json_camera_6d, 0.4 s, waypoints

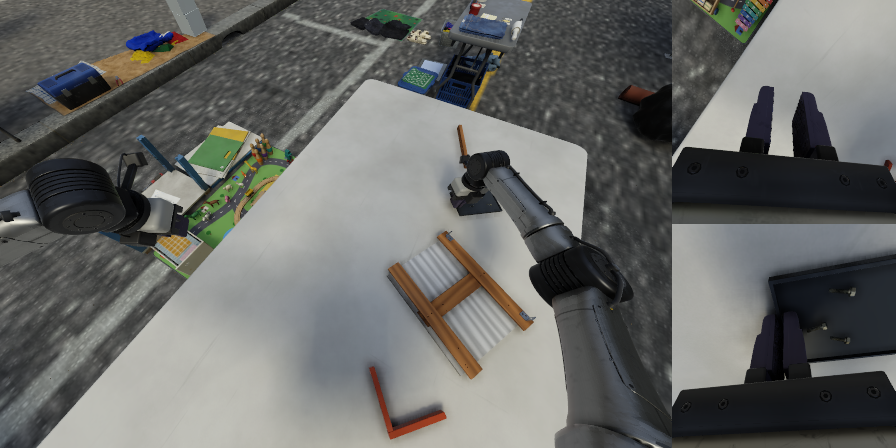R 408 -76 756, 0 47 88, 99 -11 6, 5. L -328 6 454, 0 23 97, 100 0 0, 21. Base. Head 0 62. Camera 648, 0 -47 -88
{"right": {"position": [0.408, -0.076, 0.756], "rotation": [-0.129, -0.874, 0.468, 0.992, -0.114, 0.061], "gripper": 0.005}, "left": {"position": [-0.328, 0.006, 0.454], "rotation": [0.000, -0.973, 0.229, 1.000, 0.001, 0.005], "gripper": 0.021}, "base": [0.000, 0.000, 0.000], "head": [-0.001, 1.083]}

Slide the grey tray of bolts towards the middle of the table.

{"right": {"position": [0.408, -0.074, 0.758], "rotation": [-0.125, -0.875, 0.467, 0.992, -0.110, 0.060], "gripper": 0.000}, "left": {"position": [-0.329, 0.006, 0.454], "rotation": [0.000, -0.973, 0.229, 1.000, 0.002, 0.005], "gripper": 0.021}, "base": [0.000, 0.000, 0.000], "head": [-0.004, 1.082]}
